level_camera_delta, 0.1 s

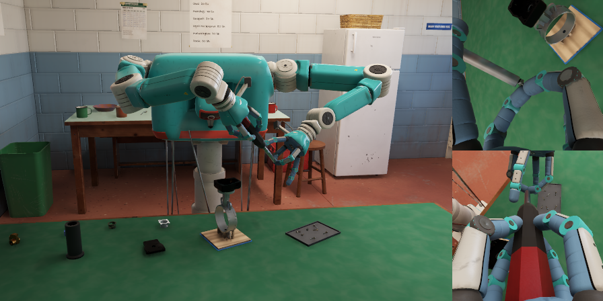R 71 244 1078, 54 69 49, 10 52 -85, 21, tips 0 -16 123, 17 0 123, 0 18 123, -17 0 122. L 153 361 1153, -69 57 -45, -45 17 88, 0, tips 0 4 111, 76 0 122, 0 -4 111, -75 0 122. Base. Camera 587, 0 27 96, 100 -1 0

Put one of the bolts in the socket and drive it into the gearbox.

R500499500500500500485t501521487i468502478m505468479r527502482 L500499499t500492493i500500500m500513489r500500500
